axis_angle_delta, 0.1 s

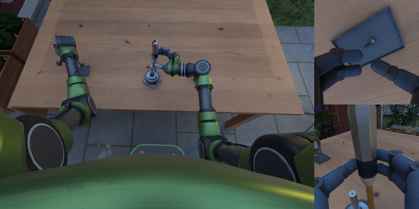R 589 24 219, 69 72 -12, 72 -69 1, 22, tips 0 -19 144, 12 20 146, -12 20 145. L 625 505 49, 0 0 -100, 48 88 0, 11, tips 0 14 129, 12 -14 130, -12 -13 130. Base. Camera 90 3 825, 36 1 -93, 3 -100 0

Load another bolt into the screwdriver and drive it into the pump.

right position: 0.0 0.0 -0.5; gripper: 0.7; thumb: 0.0 2.3 -1.0; index: 0.0 -2.1 -0.9; middle: 0.0 -1.9 -0.7
left position: 0.0 0.0 0.0; gripper: 1.0; thumb: 0.0 0.0 0.0; index: 0.0 0.1 0.0; middle: 0.0 0.0 0.0
base: 0.0 0.0 0.0
